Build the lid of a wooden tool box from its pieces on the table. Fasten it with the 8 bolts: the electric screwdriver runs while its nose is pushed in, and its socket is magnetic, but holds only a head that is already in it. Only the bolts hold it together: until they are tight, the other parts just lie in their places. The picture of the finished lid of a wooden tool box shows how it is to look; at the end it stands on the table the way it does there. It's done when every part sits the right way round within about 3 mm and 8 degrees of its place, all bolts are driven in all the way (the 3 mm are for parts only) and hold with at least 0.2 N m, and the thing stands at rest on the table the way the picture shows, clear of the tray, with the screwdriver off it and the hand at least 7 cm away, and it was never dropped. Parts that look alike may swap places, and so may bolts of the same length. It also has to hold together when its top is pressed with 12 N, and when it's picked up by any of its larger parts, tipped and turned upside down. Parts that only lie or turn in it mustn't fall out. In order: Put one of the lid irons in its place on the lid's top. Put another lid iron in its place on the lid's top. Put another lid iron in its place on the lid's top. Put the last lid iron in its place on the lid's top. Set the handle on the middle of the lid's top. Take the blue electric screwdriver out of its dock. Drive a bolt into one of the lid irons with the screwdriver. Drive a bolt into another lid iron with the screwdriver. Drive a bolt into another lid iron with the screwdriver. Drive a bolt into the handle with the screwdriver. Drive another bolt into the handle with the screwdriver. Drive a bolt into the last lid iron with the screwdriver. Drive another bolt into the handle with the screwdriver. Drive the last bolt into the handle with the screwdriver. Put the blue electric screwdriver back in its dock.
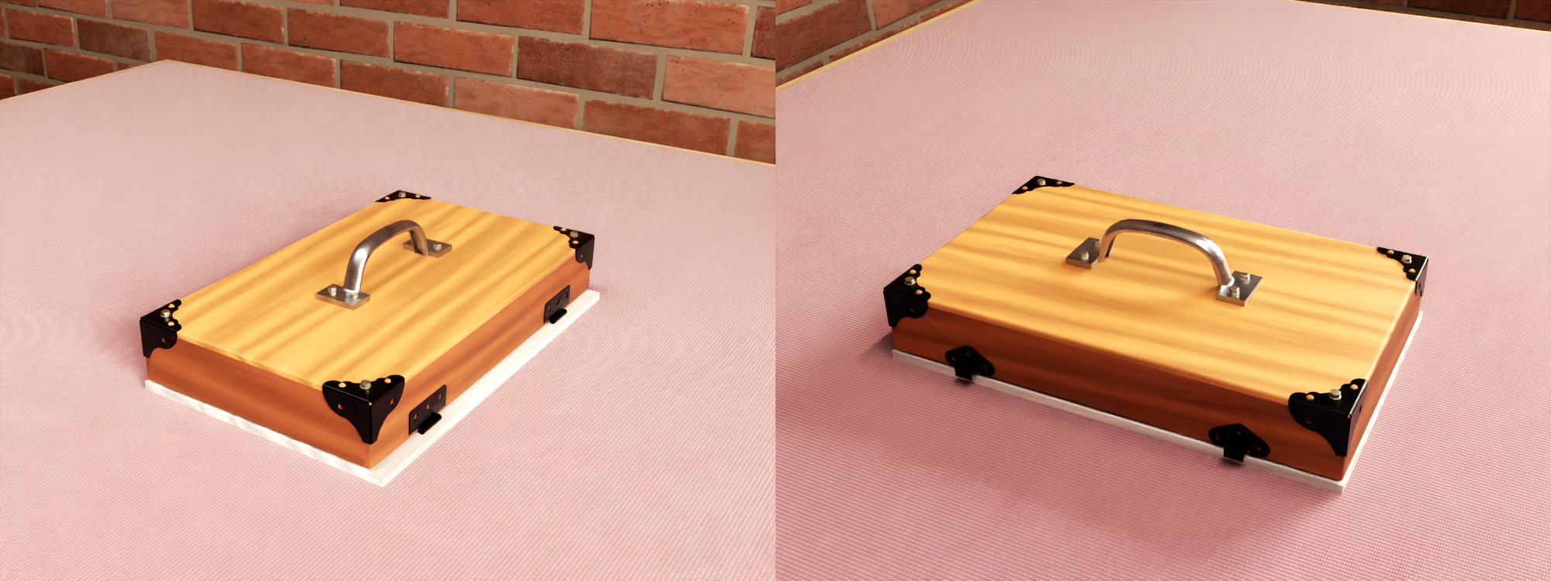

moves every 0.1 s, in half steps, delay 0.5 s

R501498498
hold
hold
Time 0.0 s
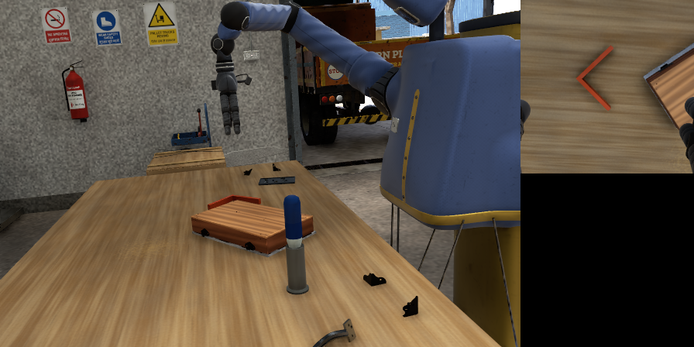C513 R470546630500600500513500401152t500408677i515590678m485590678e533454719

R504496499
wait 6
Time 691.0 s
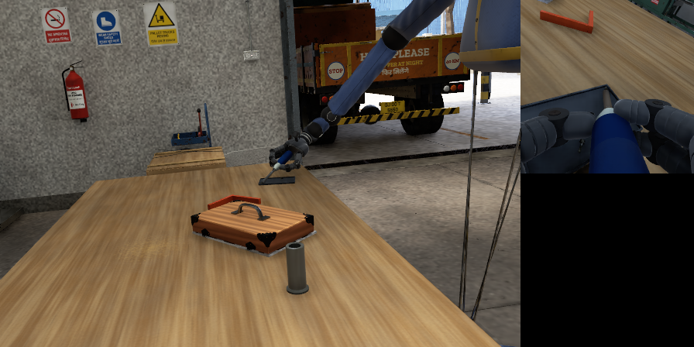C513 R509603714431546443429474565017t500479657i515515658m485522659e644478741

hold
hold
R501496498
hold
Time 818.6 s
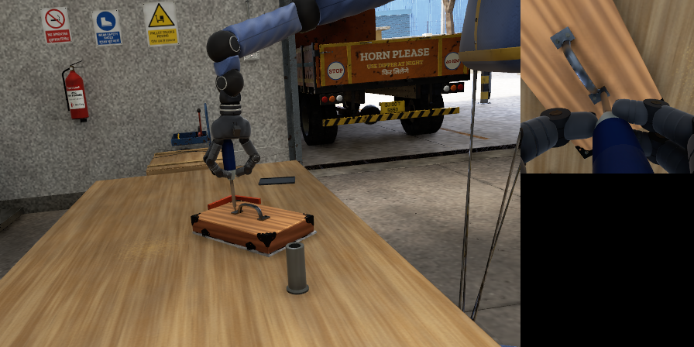C513 R473575565493600500402494479015t500480657i515513659m485522660e540459648

R501488504
R502492501
hold
hold
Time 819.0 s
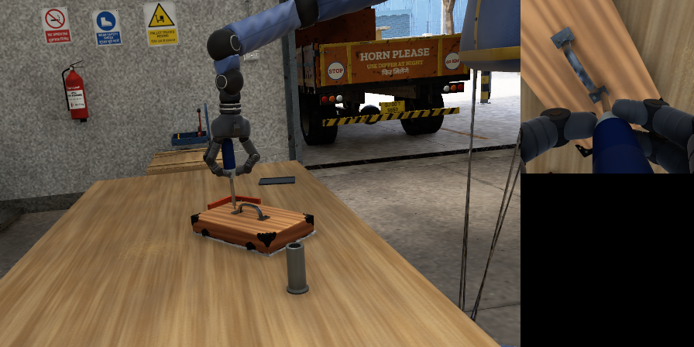C513 R473574565493600500402494479015t500480657i515513659m485522660e540456648

hold
hold
hold
hold
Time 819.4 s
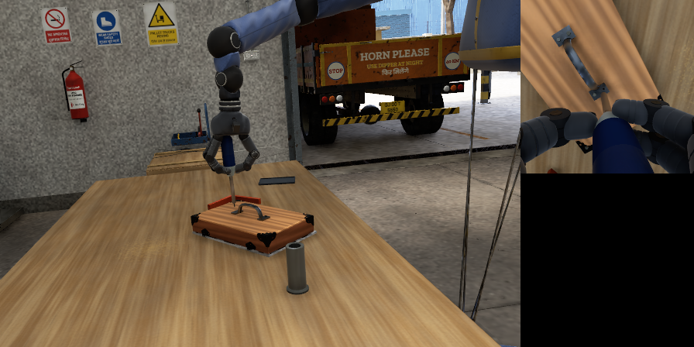C513 R473572566493600500402493479015t500480657i515513659m485522660e540454649

hold
hold
hold
hold
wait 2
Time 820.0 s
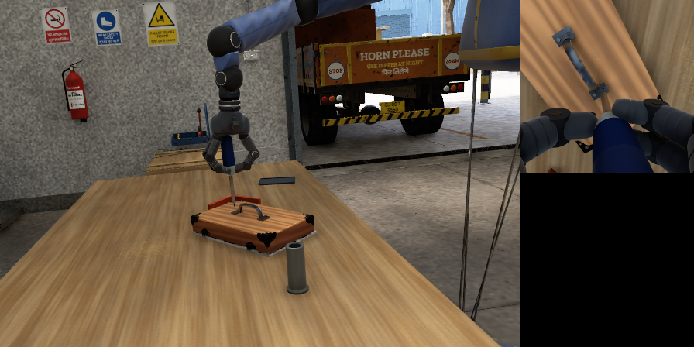C513 R473572566493600500402494479015t500480657i515513659m485522660e539453649

hold
hold
hold
hold
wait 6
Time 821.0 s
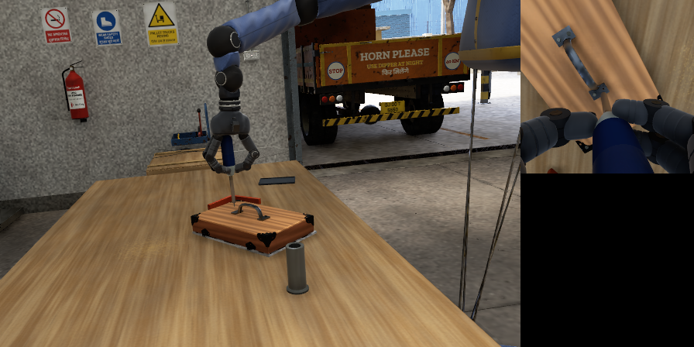C513 R473572566493600500402494479015t500480657i515513659m485522660e539453649

hold
hold
hold
hold
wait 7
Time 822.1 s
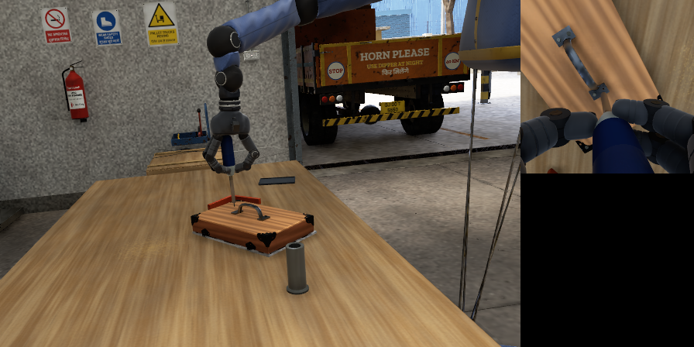C513 R473572566493600500402494479015t500480657i515513659m485522660e539453649

hold
hold
hold
hold
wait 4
